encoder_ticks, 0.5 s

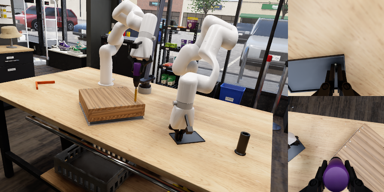R joints 105 29 -57 90 7 54 -136, 432 189 288, 43 7 -90, 14 -99 -1, 36. L joints -70 26 50 132 -34 37 -133, 480 472 28, -2 -1 -100, 66 -75 0, 6. Camera 1324 738 522, -82 -46 -34, -51 85 9
3243,2383,1397,3073,2131,2665,505,36,1250,2347,2617,3545,1663,2469,536,6

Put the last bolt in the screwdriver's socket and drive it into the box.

3246,2381,1395,3073,2129,2665,506,1,1250,2347,2617,3545,1663,2469,536,8
